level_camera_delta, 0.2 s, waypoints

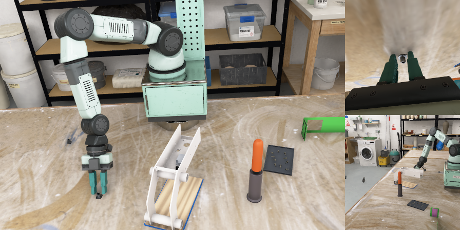R -313 800 813, -2 87 -50, 100 0 -3, 24. Camera 1579, -4 54 84, 100 8 0

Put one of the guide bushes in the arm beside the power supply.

R500503500500501500500
